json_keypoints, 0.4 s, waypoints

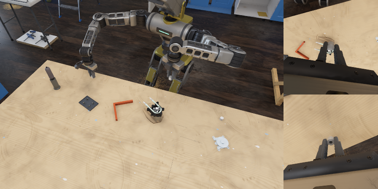R 485 -348 59, 0 0 -100, 0 -100 0, 19. L 354 206 268, 0 0 -100, 15 99 0, 19. Base. Camera 1054 530 1002, -52 -39 -76, -60 80 -1
{"right": {"points": [485.6, -348.2, 178.8, 485.0, -328.2, 58.8, 484.9, -367.3, 58.7]}, "left": {"points": [354.2, 206.2, 387.7, 356.6, 225.3, 267.6, 350.8, 186.3, 267.8]}, "base": [0.0, 0.0, 0.000]}

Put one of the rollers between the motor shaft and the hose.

{"right": {"points": [485.7, -348.1, 178.7, 485.1, -332.3, 58.8, 485.0, -363.2, 58.7]}, "left": {"points": [448.4, 206.9, 278.8, 452.7, 222.2, 158.9, 444.9, 191.9, 158.8]}}
